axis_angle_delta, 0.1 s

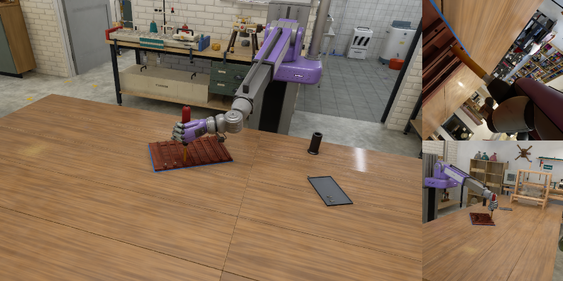R 756 -324 136, -27 -96 -9, 95 -25 -18, 0, tips 36 64 103, 19 32 73, 5 29 74, -8 26 68, -20 28 66. Base. Camera 1623 38 663, -83 -20 -52, -27 96 5

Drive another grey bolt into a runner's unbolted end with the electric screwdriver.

position: 0.1 0.0 -0.2; thumb: -0.1 0.1 -0.1; index: 0.1 -0.1 -0.4; middle: 0.0 0.0 0.0; ring: 0.0 -0.1 -0.1; little: 0.2 0.1 -1.4
base: 0.0 0.0 0.0
